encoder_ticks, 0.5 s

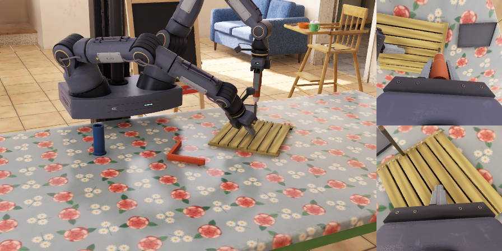R joints -37 94 14 41 12 41 105, 444 376 791, -15 63 -76, 97 24 0, 0. L joints 16 13 -30 108 -11 47 10, 313 473 922, -1 0 -100, -73 68 1, 34. Torso joints 507. Base. Camera 1851 -559 1446, -84 40 -36, 42 91 2
1625,3122,2202,2509,2182,2516,3241,0,2228,2200,1712,3278,1920,2583,2161,34,507,0,0,2048

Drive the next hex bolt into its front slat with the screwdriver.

1624,3126,2199,2508,2180,2516,3242,0,2220,2183,1712,3272,1913,2602,2165,0,507,0,0,2048
